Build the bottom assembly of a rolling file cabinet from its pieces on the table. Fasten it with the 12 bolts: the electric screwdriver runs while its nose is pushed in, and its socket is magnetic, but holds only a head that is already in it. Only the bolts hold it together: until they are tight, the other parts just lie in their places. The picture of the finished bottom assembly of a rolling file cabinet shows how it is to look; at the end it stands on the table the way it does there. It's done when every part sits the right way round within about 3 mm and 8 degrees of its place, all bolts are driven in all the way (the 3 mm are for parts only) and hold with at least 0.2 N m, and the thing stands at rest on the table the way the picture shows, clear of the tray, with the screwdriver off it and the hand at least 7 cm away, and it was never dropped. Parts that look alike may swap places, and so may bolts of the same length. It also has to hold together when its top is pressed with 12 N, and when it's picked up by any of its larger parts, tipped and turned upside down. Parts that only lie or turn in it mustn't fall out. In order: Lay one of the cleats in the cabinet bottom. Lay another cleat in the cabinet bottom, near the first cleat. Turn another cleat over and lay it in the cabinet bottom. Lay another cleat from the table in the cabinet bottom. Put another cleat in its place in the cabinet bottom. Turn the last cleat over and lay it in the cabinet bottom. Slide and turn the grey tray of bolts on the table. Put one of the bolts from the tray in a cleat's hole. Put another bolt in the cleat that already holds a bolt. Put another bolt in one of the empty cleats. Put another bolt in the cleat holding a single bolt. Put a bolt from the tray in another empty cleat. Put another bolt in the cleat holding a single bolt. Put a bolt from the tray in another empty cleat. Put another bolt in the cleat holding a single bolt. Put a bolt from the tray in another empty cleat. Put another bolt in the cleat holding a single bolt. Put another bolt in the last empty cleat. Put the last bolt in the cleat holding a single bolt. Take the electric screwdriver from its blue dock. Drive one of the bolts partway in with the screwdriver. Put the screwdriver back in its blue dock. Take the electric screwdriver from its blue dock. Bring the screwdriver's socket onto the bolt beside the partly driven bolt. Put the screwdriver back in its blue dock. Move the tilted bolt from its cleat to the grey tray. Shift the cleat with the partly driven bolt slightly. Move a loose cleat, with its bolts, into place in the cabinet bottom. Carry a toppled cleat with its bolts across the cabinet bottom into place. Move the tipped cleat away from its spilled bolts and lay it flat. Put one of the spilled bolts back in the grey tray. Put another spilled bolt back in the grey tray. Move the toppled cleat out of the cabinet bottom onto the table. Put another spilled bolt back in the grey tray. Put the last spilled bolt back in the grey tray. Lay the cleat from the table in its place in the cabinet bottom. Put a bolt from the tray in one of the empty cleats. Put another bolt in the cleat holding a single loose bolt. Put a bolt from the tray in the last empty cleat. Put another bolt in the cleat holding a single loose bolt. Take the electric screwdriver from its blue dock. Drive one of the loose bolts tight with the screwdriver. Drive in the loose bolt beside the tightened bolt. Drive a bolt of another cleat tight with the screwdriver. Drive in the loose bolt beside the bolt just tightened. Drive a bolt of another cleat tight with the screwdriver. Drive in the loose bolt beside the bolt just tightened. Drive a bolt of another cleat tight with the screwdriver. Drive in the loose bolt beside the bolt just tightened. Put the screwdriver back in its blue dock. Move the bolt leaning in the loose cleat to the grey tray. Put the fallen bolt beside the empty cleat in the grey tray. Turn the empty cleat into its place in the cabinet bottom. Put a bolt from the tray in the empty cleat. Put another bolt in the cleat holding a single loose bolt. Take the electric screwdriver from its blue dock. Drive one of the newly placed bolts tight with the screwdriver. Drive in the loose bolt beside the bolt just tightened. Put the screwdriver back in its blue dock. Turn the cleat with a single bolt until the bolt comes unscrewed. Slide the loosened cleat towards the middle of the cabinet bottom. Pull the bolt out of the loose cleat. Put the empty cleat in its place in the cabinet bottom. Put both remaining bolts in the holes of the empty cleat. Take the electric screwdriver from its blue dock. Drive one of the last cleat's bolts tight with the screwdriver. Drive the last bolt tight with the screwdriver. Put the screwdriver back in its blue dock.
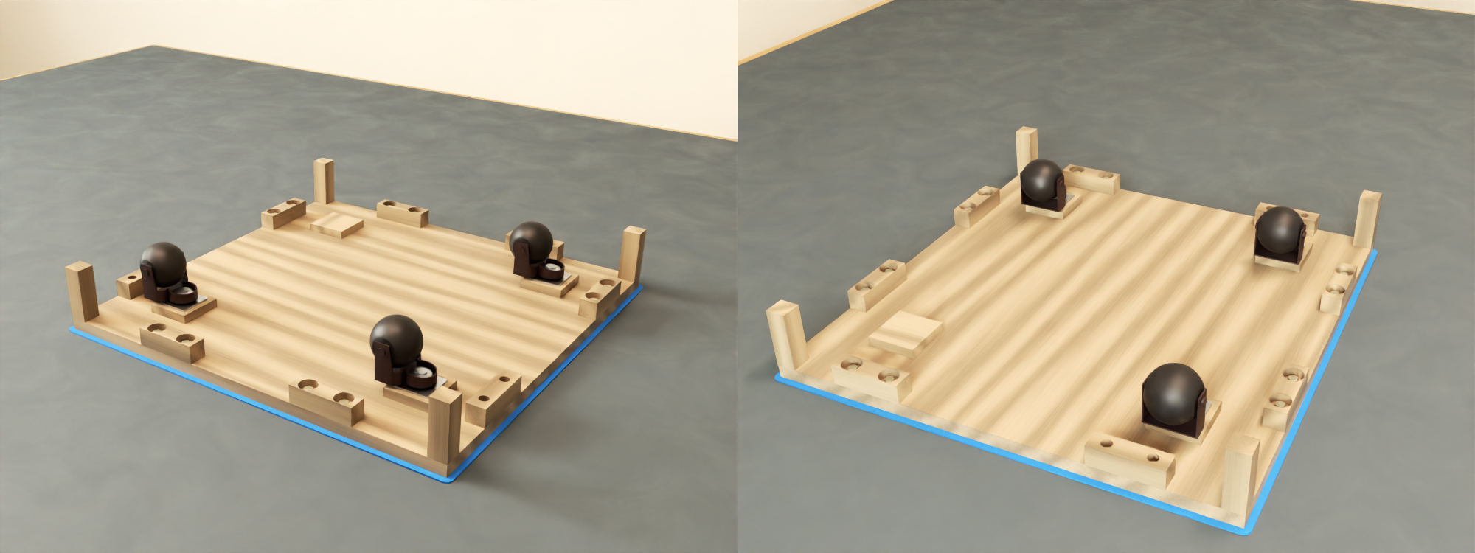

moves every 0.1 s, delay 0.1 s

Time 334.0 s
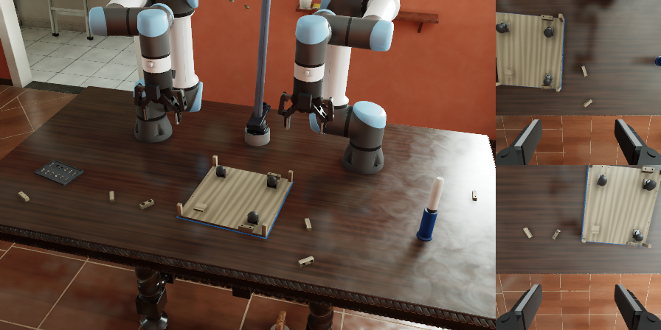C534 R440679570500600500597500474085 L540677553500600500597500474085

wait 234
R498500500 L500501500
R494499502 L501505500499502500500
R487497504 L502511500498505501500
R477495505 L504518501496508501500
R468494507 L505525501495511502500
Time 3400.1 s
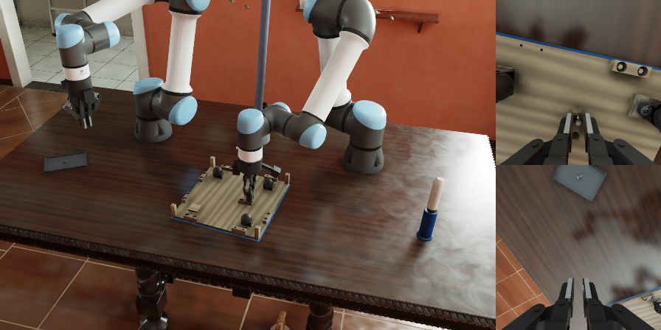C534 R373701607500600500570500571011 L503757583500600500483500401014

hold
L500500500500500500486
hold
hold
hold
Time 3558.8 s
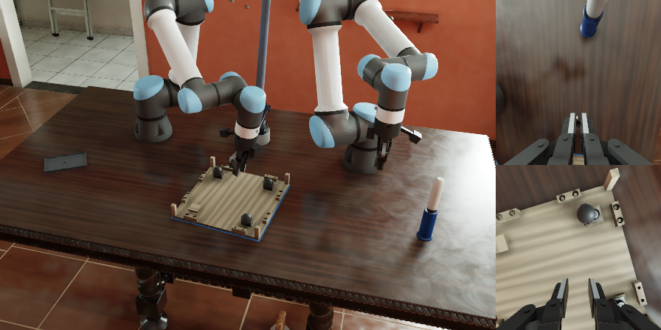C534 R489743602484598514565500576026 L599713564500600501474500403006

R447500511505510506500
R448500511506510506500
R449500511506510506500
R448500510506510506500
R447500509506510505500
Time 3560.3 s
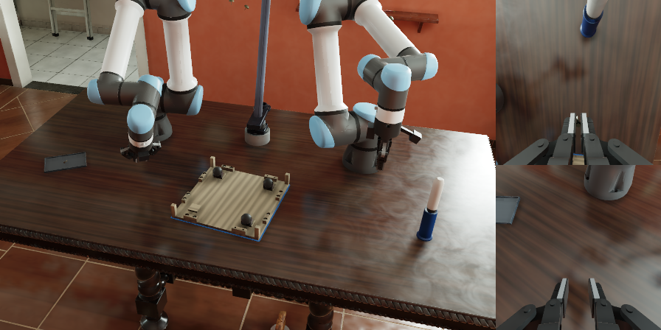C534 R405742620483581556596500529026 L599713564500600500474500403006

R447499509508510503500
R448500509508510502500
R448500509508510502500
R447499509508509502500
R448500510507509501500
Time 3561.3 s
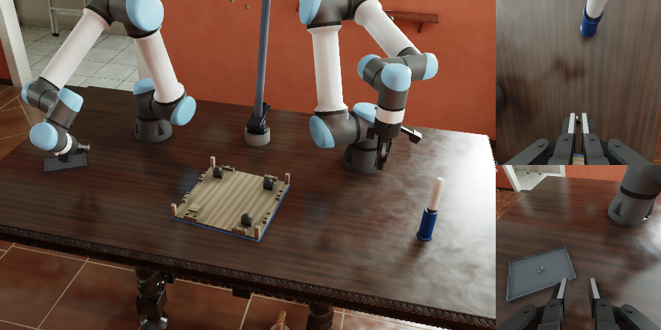C534 R349741631507563577600500491026 L599713565500600500474500403006

R458514509508510499500
R467522507507509499500
R476527505507508499500
R485527504506507499500
R491524503504505499500
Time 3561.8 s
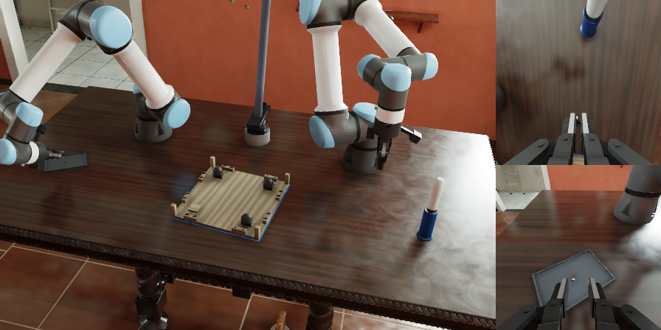C534 R330751635523553582596500474026 L599713564500600500474500403006

R495517501502503500500
R498509500
hold
R500500500
hold
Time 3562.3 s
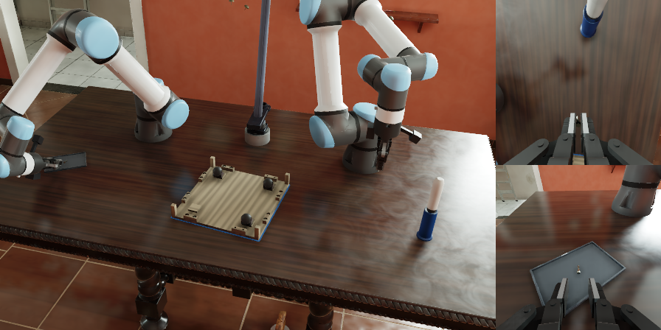C534 R328757636526550583595500470026 L599713564500600501474501403006

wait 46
R500500500500500500486
R501501502
R502502506
R503503511
R504504516
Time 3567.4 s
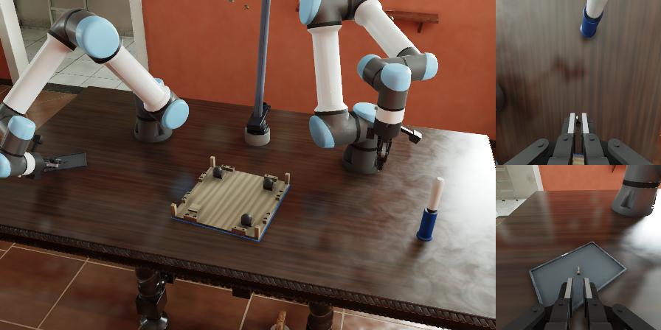C534 R329758637526550583595500470012 L599713564500600501474501403006

R505505518
R505505518
R504506513
R503507507
R502506503
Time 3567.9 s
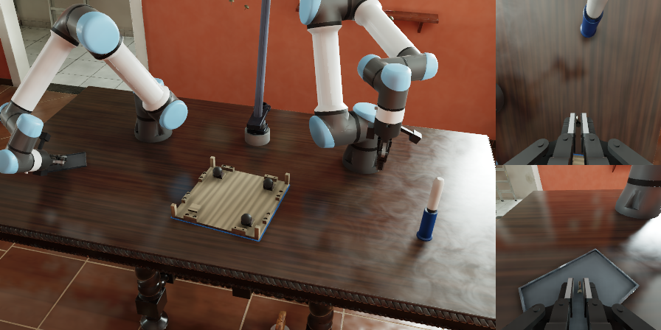C534 R331761645526550582595500469012 L599713565500600501475501403006

R500504501
R500502500
hold
hold
R500500500500500500488
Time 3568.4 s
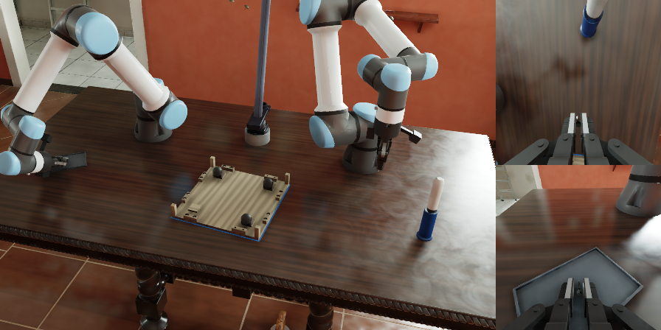C534 R332763646526550582595500470012 L599713564500600501474501403006

hold
hold
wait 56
L498501501
L495502503
L488504506
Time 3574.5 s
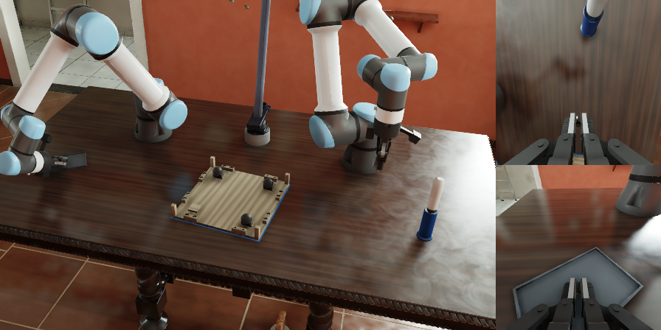C534 R332763646526550583595500470006 L598714565500600501475501403006

L479508510500501500500
L470511514500502500500
L462514517500502500500
L457517519500502501500
L456518519500502501500
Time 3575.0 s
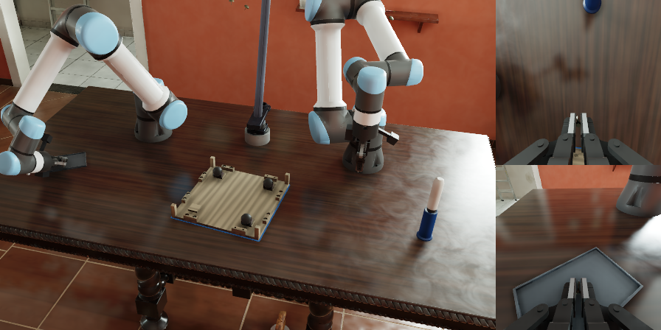C534 R332763646526550583595500470006 L584719572501600501472501404006

L456519519500502501500
L457520519500502501500
L458523520500502501500
L458525519500502501500
L458527519500502502500
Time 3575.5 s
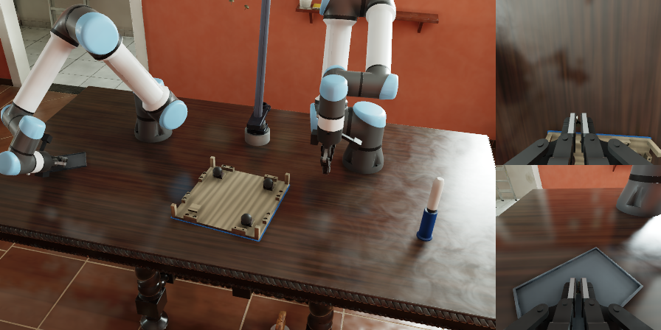C534 R332763646526550583595501470006 L558732583502600501468501405006

L458528519500502502500
L459529519500503501500
L460530518
L463529517500502502500
L469524516
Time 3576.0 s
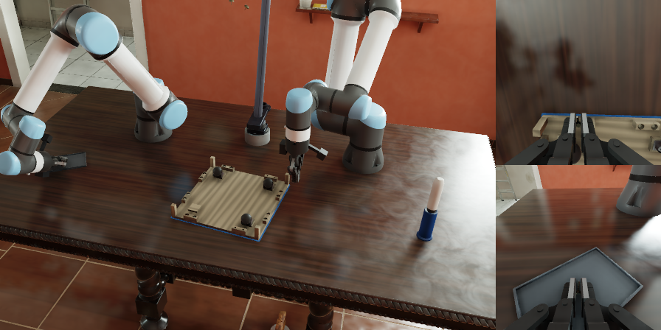C534 R332763646526550583595501470006 L537747593502600501464501407006

L476519513500501502500
L485513508500501501500
L492508504
hold
L499501500
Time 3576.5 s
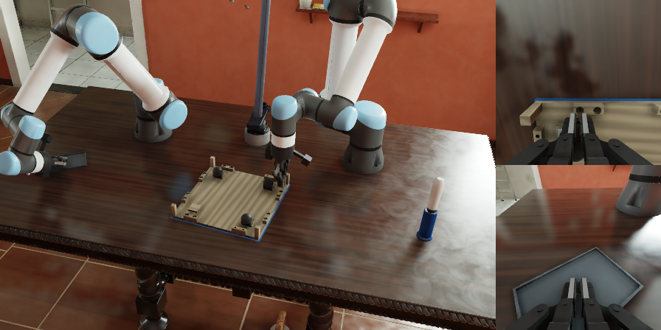C534 R332763646526550582595500470006 L529753598501600501463501407006

hold
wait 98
L500501500
L501502499
L501504499
L500505499
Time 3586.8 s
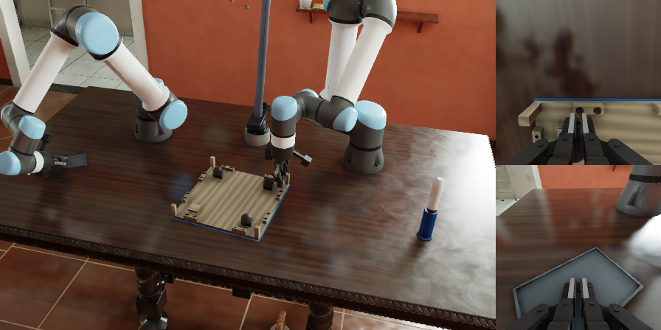C534 R332763646526550583595500470006 L529754597501600501463501407006

L500505499
L500505499
L500505499
L500505500
L500505500
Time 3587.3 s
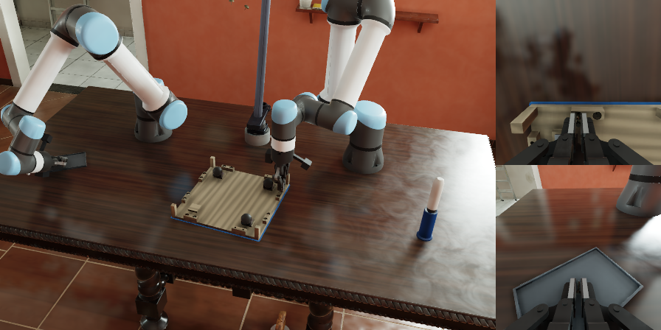C534 R332763646526550583595500470006 L529757597501600501463501407006

L500505500
L500500500
hold
hold
hold
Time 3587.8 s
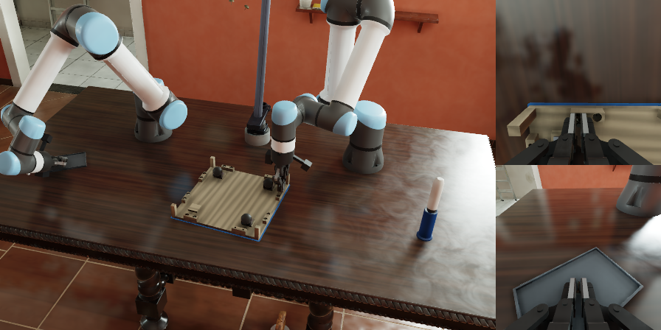C534 R332763646526550583595500470006 L529758597501600501463501407005

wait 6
L501500500
L502501499
L501501499
L499501499
L498501500
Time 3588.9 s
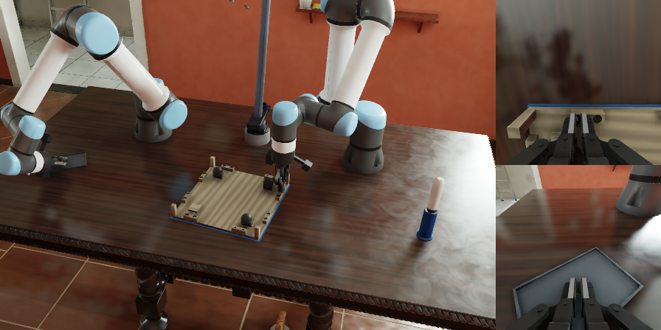C534 R332763646526550582595500470006 L530758596501600501463501407005

L499501501
L500501502
L501501502
hold
L502501501
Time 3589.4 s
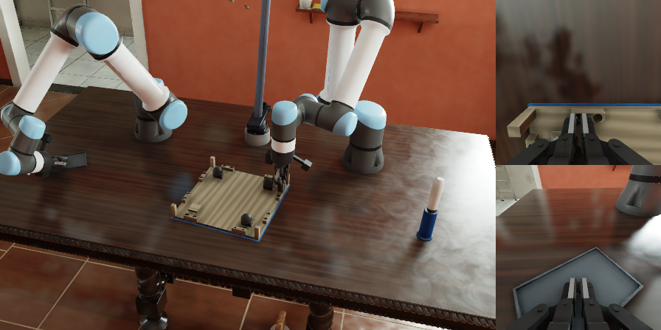C534 R332763646526550582595500470006 L530758597500600500463501407005

L502501499
hold
L500501499
L499501500
L499502500
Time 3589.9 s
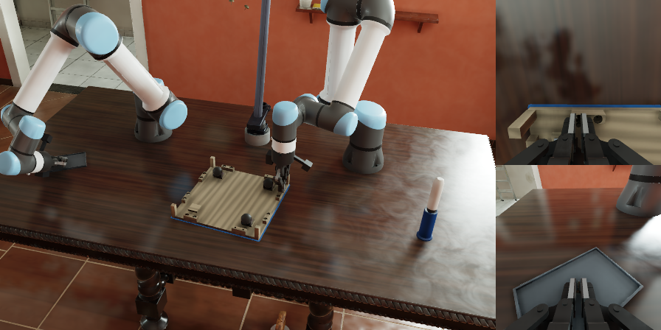C534 R332763646526550583595500470006 L530758597501600501463501407005

L500503500
L500503501
hold
L500500500
hold
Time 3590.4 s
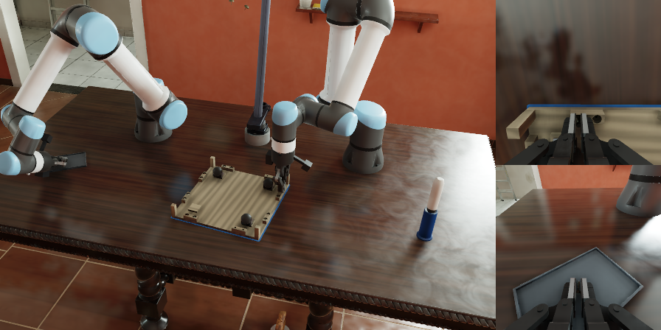C534 R332763646526550582595500470006 L530758596501600501463501407005

hold
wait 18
L499500500
L498501500
L499501499
hold
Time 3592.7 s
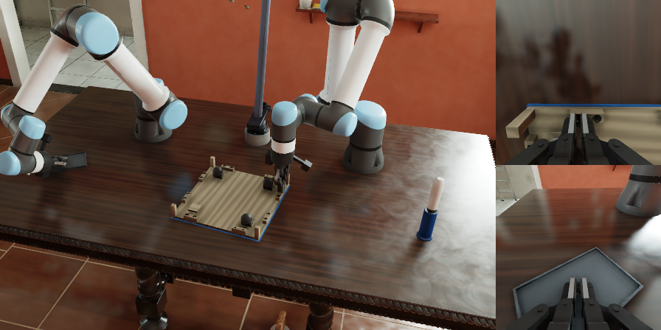C534 R332763646526550583595500470006 L529758596501600501463501407005

L502501499
hold
L502500501
L501500502
L500501502
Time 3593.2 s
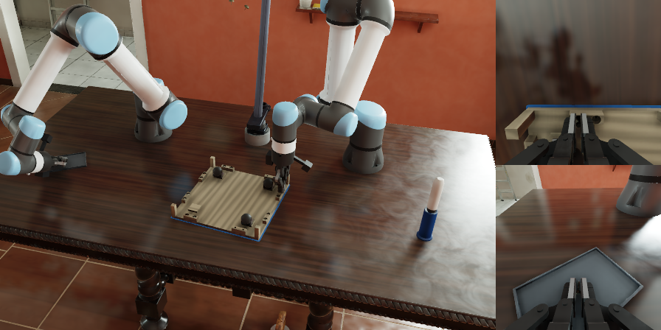C534 R332763646526550582595500470006 L530758596501600501463501407005

L498501501
hold
L498501499
L500501499
hold
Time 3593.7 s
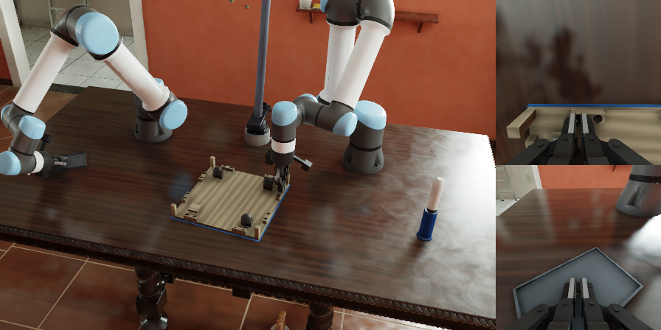C534 R332763646526550583595500470006 L530758596501600501463501407005

L501502500
L501503500
hold
L500500500
hold
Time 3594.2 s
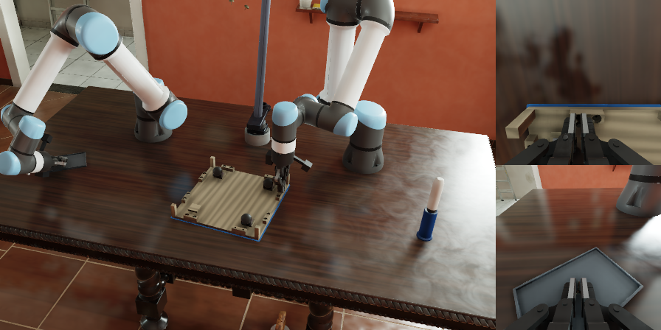C534 R332763646526550583595500470006 L530758596500600501463501407005

hold
hold
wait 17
L501500501
L502501501
L501501500
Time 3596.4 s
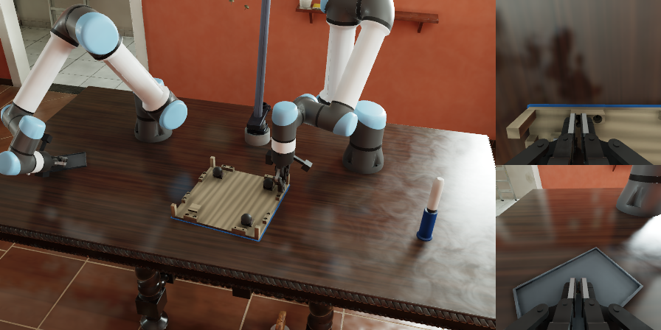C534 R332763646526550582595500470006 L530758597500600501463501407005

L500501499
L499501498
L498501499
hold
L499501501
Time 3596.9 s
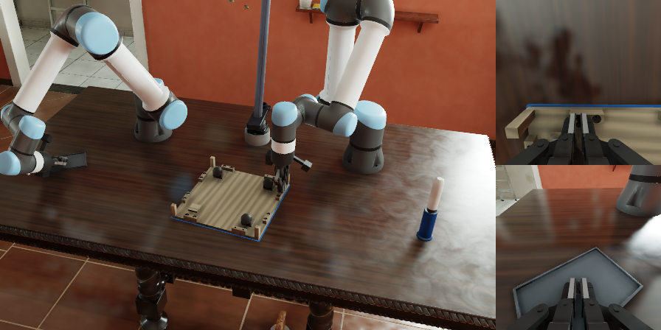C534 R332763646526550583595500470006 L530758596501600501463501407005

hold
L500501502
L501501501
L502501500
L501501499
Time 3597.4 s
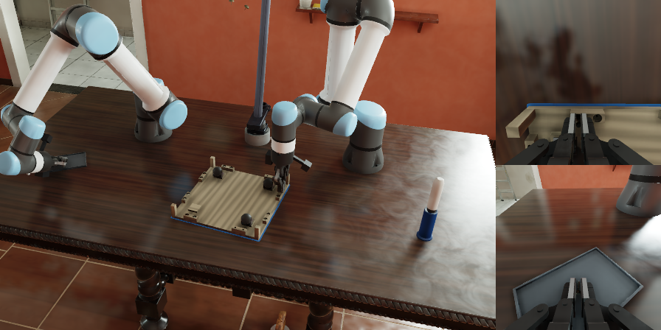C534 R332763646526550582595500470006 L530758596500600501463501407005

L500502500
hold
L500503500
hold
L500500500
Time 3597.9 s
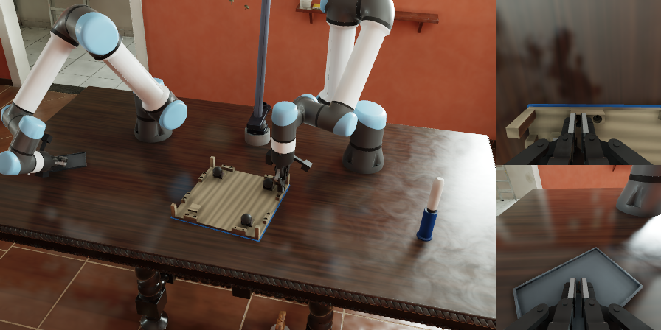C534 R332763646526550583595500470006 L530758596501600501463501407005

hold
hold
hold
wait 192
L500498500
L500496500
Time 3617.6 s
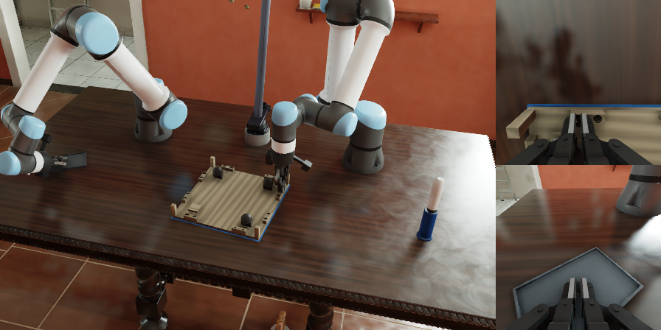C534 R332763646526550583595500470006 L530758596501600501463501407005

L500493500
L500491500
L500492500
L500495500
L500498500
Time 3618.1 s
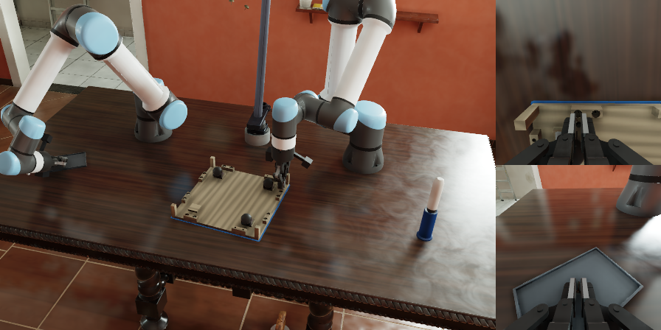C534 R332763646526550582595500470006 L530754596500600500463501407005

hold
hold
hold
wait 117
L500499498
L498498494
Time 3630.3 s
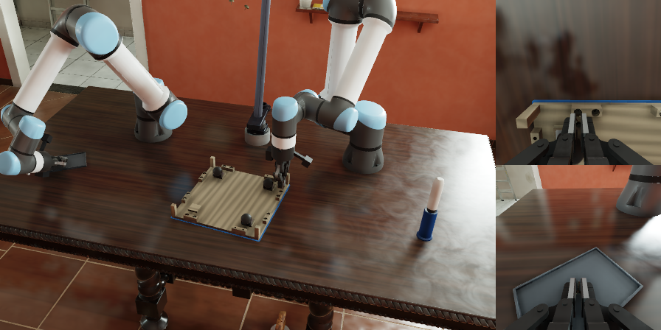C534 R332763646526550583595500470006 L530754596501600501463501407005

L495497488
L491496479
L488495469
L485496459
L482498453
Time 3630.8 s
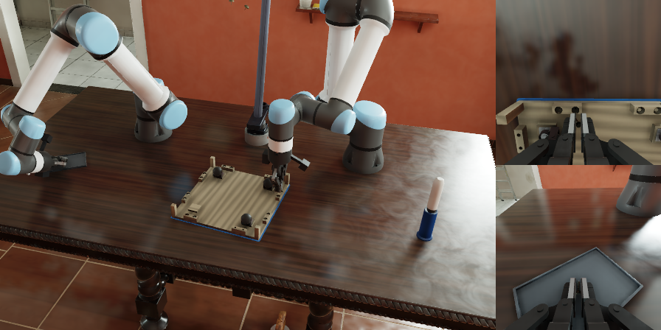C534 R332763646526550583595501470006 L525752585501600501463501407005

L481500450
L482502453
L484505459
L486506468
L490505478
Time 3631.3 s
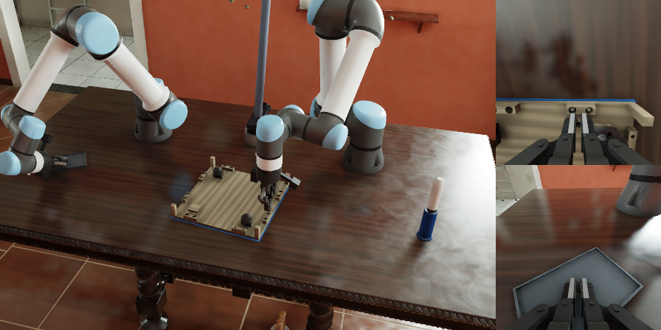C534 R332763646526550583595501470006 L516753561501600501463502407005

L494502487
L498501494
hold
hold
hold
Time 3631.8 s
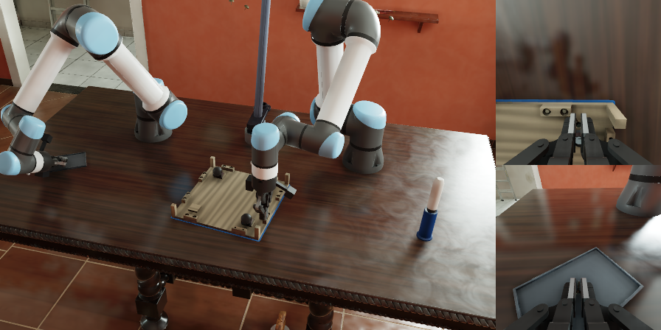C534 R332763646526550582595500470006 L513754556501600501463501407005

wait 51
L500501500
L500503500
L500504500
L500505500
L500505500
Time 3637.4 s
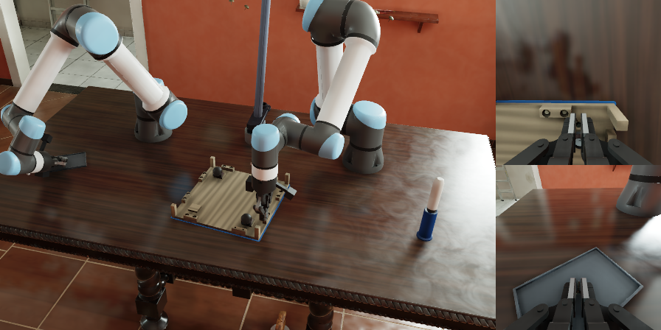C534 R332763646526550583595500470006 L513755556501600501463501407005

L500505500
L500505500
L501505501
L502503502
L502501503
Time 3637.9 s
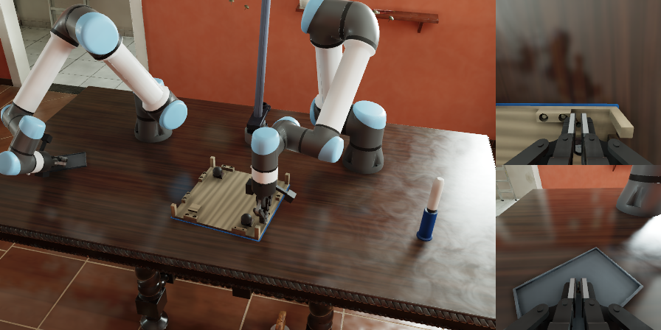C534 R332763646526550583595500470006 L514758556501600501463501407005

L501500503
L501500503
L501500503
L501500503
L501501503
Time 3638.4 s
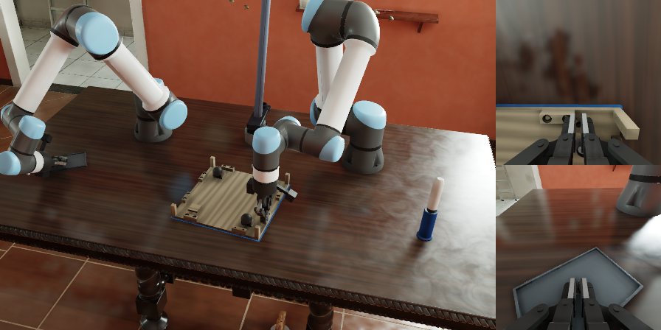C534 R332763646526550582595500470006 L514758557500600500463500407005

hold
hold
hold
hold
hold
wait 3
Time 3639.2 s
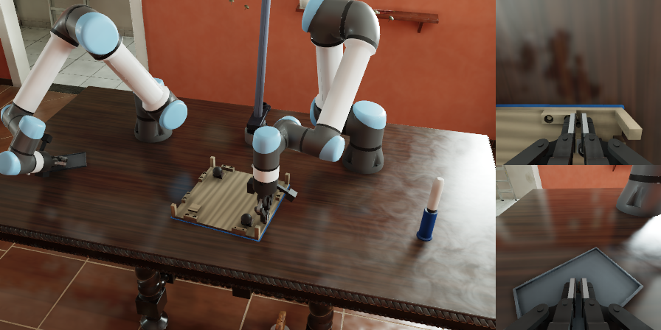C534 R332763646526550583595500470006 L514758558500600500463500407005

hold
hold
hold
hold
hold
hold
hold
L500500501
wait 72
L501500501
